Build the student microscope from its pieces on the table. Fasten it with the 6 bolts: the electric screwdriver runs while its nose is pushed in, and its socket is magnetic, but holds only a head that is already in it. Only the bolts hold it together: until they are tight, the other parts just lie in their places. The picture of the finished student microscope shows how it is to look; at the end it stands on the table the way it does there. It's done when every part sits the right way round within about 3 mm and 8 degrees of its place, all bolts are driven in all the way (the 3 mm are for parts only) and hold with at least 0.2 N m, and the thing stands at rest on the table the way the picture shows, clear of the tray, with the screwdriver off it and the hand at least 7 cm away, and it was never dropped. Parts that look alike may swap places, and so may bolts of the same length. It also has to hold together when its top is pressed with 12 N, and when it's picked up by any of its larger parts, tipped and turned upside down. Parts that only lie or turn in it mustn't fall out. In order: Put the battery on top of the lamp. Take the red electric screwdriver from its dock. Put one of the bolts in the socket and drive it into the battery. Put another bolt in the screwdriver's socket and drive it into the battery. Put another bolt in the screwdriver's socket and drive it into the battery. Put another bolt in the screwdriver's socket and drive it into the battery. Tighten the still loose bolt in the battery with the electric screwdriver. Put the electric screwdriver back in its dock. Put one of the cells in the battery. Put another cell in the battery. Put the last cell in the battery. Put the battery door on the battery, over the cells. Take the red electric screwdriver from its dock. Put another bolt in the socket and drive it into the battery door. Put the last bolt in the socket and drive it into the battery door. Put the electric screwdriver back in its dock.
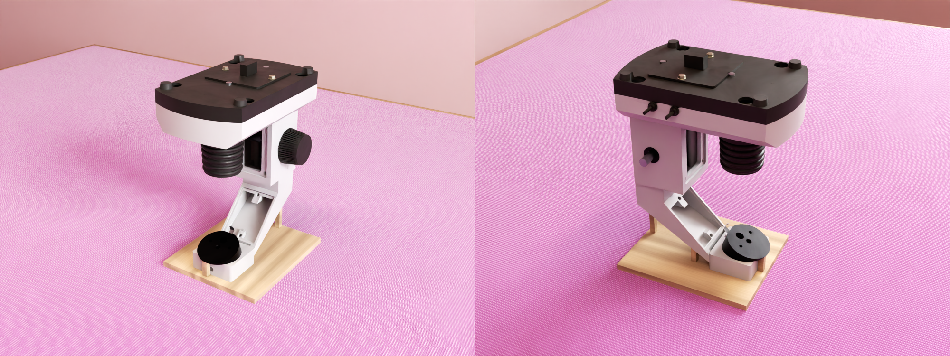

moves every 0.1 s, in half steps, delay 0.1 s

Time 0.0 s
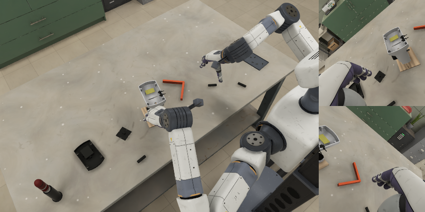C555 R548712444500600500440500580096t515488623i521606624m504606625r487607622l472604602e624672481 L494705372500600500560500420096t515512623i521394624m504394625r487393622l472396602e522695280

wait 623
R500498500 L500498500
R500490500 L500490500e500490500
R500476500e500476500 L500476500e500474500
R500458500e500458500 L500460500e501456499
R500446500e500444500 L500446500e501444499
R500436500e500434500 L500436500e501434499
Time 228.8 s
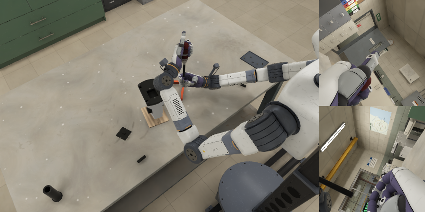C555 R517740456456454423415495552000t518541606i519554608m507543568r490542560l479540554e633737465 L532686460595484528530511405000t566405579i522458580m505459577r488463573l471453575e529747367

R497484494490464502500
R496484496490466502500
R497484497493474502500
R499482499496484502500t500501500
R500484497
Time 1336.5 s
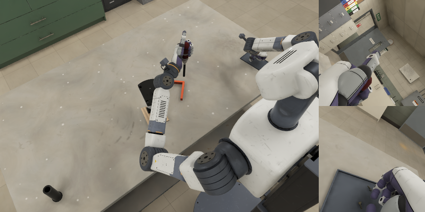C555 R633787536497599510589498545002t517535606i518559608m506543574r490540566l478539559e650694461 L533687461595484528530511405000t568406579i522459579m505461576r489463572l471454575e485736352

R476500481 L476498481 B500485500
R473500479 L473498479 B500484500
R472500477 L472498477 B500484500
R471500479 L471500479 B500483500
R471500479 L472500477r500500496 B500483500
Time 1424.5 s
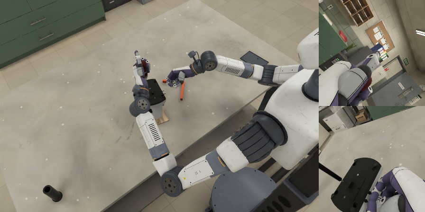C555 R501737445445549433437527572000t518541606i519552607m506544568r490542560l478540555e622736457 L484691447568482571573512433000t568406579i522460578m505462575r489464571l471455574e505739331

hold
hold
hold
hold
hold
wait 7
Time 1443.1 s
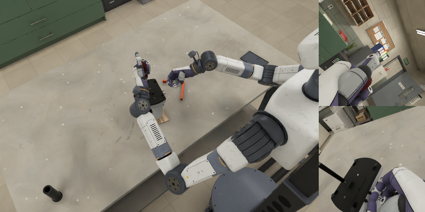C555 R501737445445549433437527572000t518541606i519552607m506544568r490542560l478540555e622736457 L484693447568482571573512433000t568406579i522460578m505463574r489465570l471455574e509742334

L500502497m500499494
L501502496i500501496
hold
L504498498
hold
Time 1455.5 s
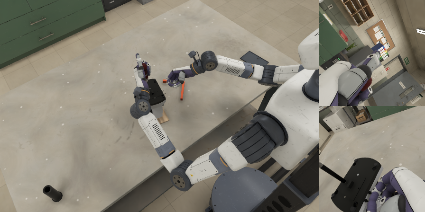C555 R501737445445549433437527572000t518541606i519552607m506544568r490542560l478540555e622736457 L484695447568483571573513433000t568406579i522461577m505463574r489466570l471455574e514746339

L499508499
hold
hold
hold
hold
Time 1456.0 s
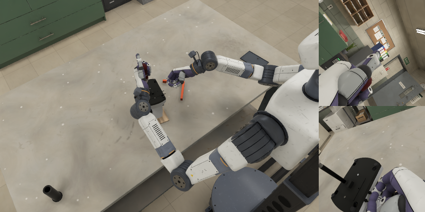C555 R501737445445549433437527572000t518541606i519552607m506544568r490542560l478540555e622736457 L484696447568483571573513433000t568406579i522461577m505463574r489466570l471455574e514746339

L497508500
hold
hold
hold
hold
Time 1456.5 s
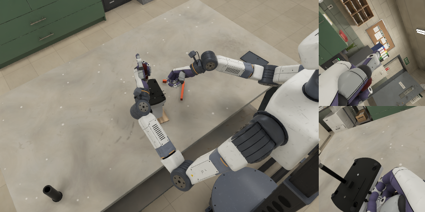C555 R501737445445549433436527572000t518541606i519552607m506544568r490542560l478540555e622736457 L484696447568483571573513433000t568406579i522461577m505463574r489466570l471455574e514746339

hold
L499506501
hold
hold
hold
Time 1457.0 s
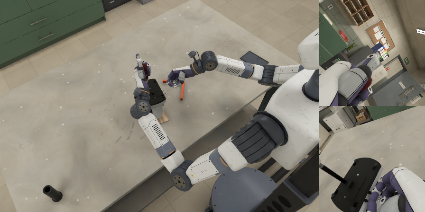C555 R501737445445549433437527572000t518541606i519552607m506544568r490542560l478540555e622736457 L484696447568483571573513433000t568406579i522461577m505463574r489466570l471455574e514746339

hold
hold
hold
hold
hold
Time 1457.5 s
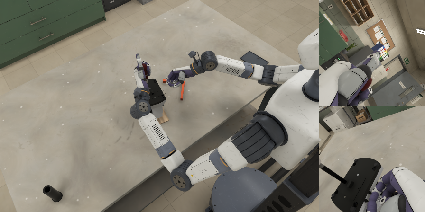C555 R501737445445549433437527572000t518541606i519552607m506544568r490542560l478540555e622736457 L484696447568483571573513433000t568406579i522461577m505463574r489466570l471455574e514746339

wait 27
L499502501
L499498501
L499494501
L500490500
L500482500
L501476499
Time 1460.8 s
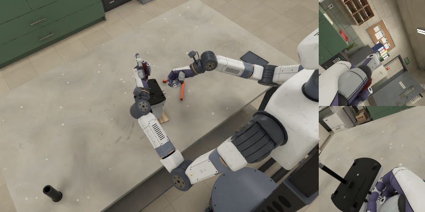C555 R501737445445549433437527572000t518541606i519552607m506544568r490542560l478540555e622736457 L484695447568482571573512433000t568406579i522461577m505463573r489466570l471456574e514746339

L501470499
L501472499
L499472499
L499474499
L501478499
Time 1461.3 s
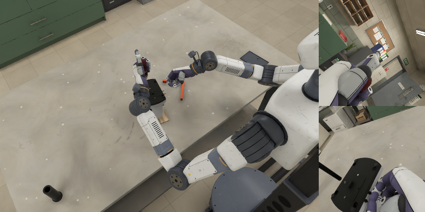C555 R501737445445549433437527572000t518541606i519552607m506544568r490542560l478540555e622736457 L484689447568482571573512433000t568406579i522461577m505463573r489466570l471456574e510744339

hold
hold
hold
hold
L500500500
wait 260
L500504500
L500512500
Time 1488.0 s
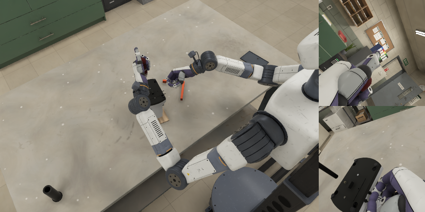C555 R501737445445549433437527572000t518541606i519552607m506544568r490542560l478540555e622736457 L484687447568482571573512433000t568406579i522461577m505463573r489466570l471456574e510743339

L500522500499500501500
L500524500
L500520500
hold
hold
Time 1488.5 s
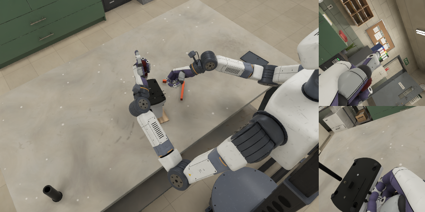C555 R501737445445549433437527572000t518541606i519552607m506544568r490542560l478540555e622736457 L484692447568482571573512433000t568406579i522461577m505463573r489466570l471456574e512745339

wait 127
L500502500
L500506500
L500512500
L503512500
L503510500
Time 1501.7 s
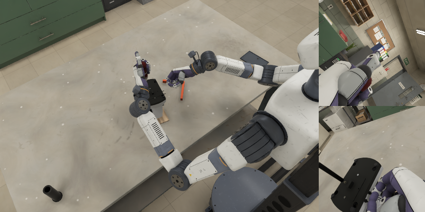C555 R501737445445549433437527572000t518541606i519552607m506544568r490542560l478540555e622736457 L484693447568482571573512433000t568406579i522461577m505463573r489466570l471456574e513746339

L503506500
L500500500
hold
hold
L500500500
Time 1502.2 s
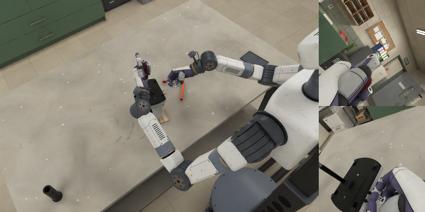C555 R501737445445549433437527572000t518541606i519552607m506544568r490542560l478540555e622736457 L484695447568482571573512433000t568406579i522461577m505463573r489466570l471456574e514746339

hold
L500502500
hold
hold
L501500499
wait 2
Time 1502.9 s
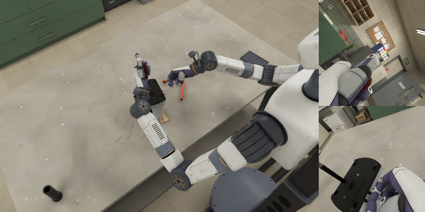C555 R501737445445549433437527572000t518541606i519552607m506544568r490542560l478540555e622736457 L484695447568482571573512433000t568406579i522461577m505463573r489466570l471456574e514746339

hold
hold
Le509506514
hold
hold
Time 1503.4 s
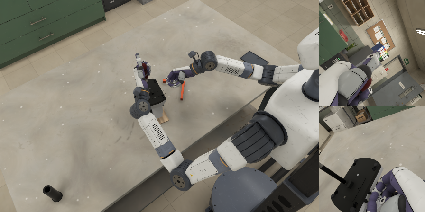C555 R501737445445549433437527572000t518541606i519552607m506544568r490542560l478540555e622736457 L484695447568482571573512433000t568406579i522461577m505463573r489466570l471456574e515747340

hold
hold
hold
hold
hold
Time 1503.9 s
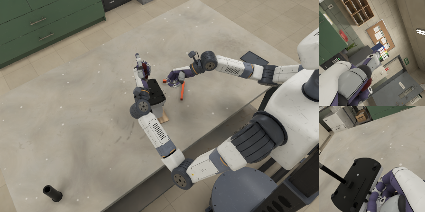C555 R501737445445549433437527572000t518541606i519552607m506544568r490542560l478540555e622736457 L484695447568482571573512433000t568406579i522461577m505463573r489466570l471456574e515747340

hold
hold
hold
hold
hold
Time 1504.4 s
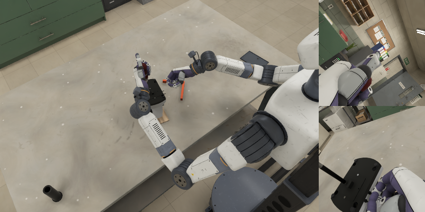C555 R501737445445549433437527572000t518541606i519552607m506544568r490542560l478540555e622736457 L484695447568482571573512433000t568406579i522461577m505463573r489466570l471456574e515747340

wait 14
L501498501
hold
L503500500
hold
L503502500
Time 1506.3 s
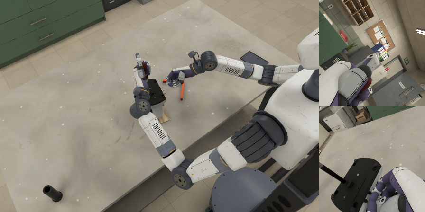C555 R501737445445549433437527572000t518541606i519552607m506544568r490542560l478540555e622736457 L484695447568482571573512433000t568406579i522461577m505463573r489466570l471456574e515747340

L500500503
L499500501
L497500500500500500500
Lm500499494
L500500497
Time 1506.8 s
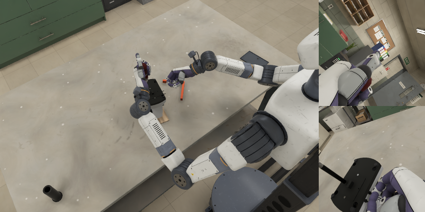C555 R501737445445549433437527572000t518541606i519552607m506544568r490542560l478540555e622736457 L484695447568482571573512433000t568406579i522461577m505463573r489466570l471456574e515747341

L501500496
L503500497
L504502498
L504502501
L503502503
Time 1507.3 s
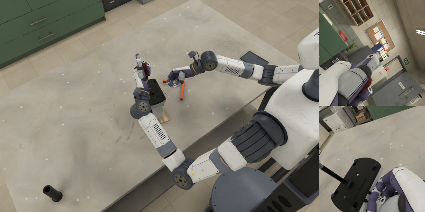C555 R501737445445549433437527572000t518541606i519552607m506544568r490542560l478540555e622736457 L484696447568482571573513433000t568406579i522461577m505463573r489466570l471456574e516747340

hold
L497502503
hold
L497500500
hold
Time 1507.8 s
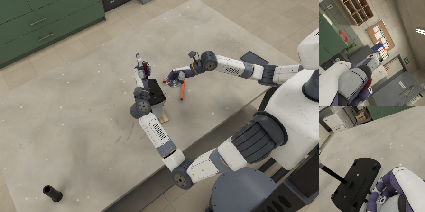C555 R501737445445549433437527572000t518541606i519552607m506544568r490542560l478540555e622736457 L484696447568483571573513433000t568406579i522461577m505463573r489466570l471456574e515747341

L499500499
L500500497
hold
L501498499r500499495
hold
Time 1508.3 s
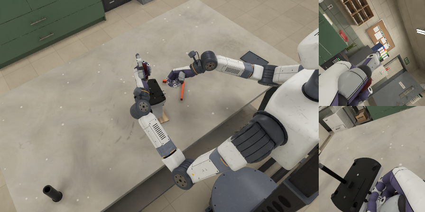C555 R501737445445549433437527572000t518541606i519552607m506544568r490542560l478540555e622736457 L484696447568482571573513433000t568406579i522461577m505463573r489466570l471456574e516747340

hold
L500500500
hold
hold
hold
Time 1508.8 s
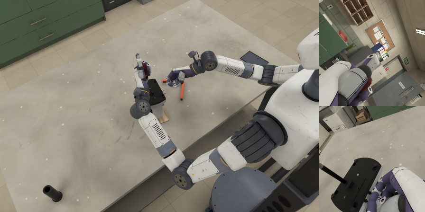C555 R501737445445549433437527572000t518541606i519552607m506544568r490542560l478540555e622736457 L484696447568482571573513433000t568406579i522461577m505464573r489466569l471456574e516747341

hold
hold
Le511506512
hold
hold
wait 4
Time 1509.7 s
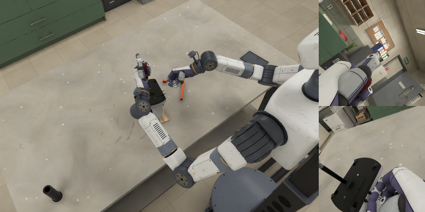C555 R501737445445549433437527572000t518541606i519552607m506544568r490542560l478540555e622736457 L484696447568482571573513433000t568406579i522461577m505464573r489466569l471456574e517748342

hold
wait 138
L501500501
L501502501
hold
hold
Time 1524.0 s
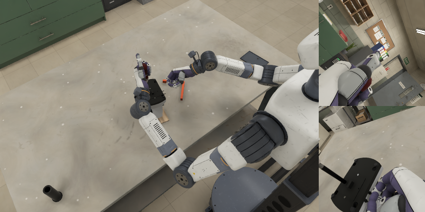C555 R501737445445549433437527572000t518541606i519552607m506544568r490542560l478540555e622736457 L484696447568483571573513433000t568406579i522461577m505464573r489466569l471456574e517748342

L501502501
hold
hold
L500502500
hold
hold
L500504500
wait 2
L497504500
hold
L499506499
L500506500
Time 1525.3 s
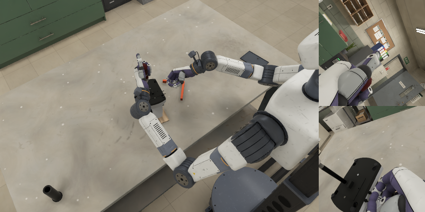C555 R501737445445549433437527572000t518541606i519552607m506544568r490542560l478540555e622736457 L485696447568483571573513433000t568406579i522461577m505464573r489466569l471456574e517748342

hold
L499506501
hold
L499508501
hold
hold
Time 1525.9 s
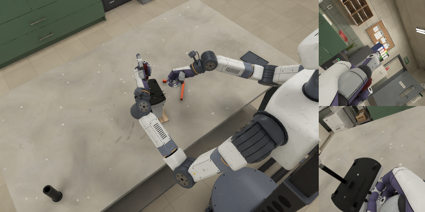C555 R501737445445549433437527572000t518541606i519552607m506544568r490542560l478540555e622736457 L485696447568483571573513433000t568406579i522461577m505464573r489466569l471456574e517748342

L499506501
hold
L499506501
hold
L497508500
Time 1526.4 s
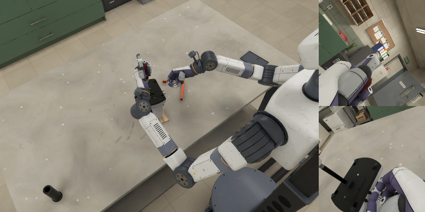C555 R501737445445549433437527572000t518541606i519552607m506544568r490542560l478540555e622736457 L485696447568483571573513433000t568406579i522461577m505464573r489466569l471456574e517748342

hold
hold
hold
hold
hold
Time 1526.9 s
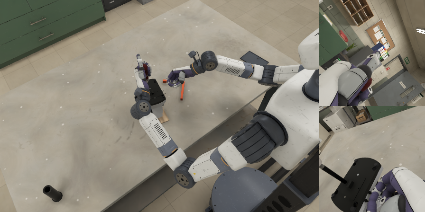C555 R501737445445549433437527572000t518541606i519552607m506544568r490542560l478540555e622736457 L485697447568483571573513433000t568406579i522461577m505464573r489466569l471455574e517748342

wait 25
L500504500
L500500500
L499496501
L499492501
L500488500
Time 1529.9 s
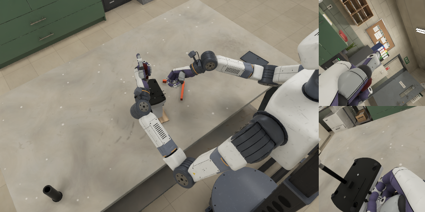C555 R501737445445549433437527572000t518541606i519552607m506544568r490542560l478540555e622736457 L485696447568483571573513433000t568406579i522461577m505464573r489466569l471456574e517748342

L501482499
L501472499m500499494
L503470500
L500468500
L499470499
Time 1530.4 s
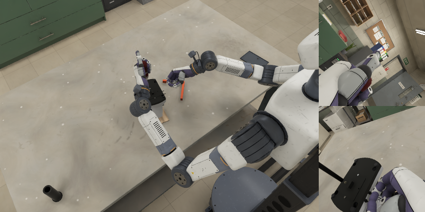C555 R501737445445549433437527572000t518541606i519552607m506544568r490542560l478540555e622736457 L485690447568482571573512433000t568406579i522461577m505464573r489466569l471456574e515746342

L499476499
L501486499
hold
hold
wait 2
L500500500
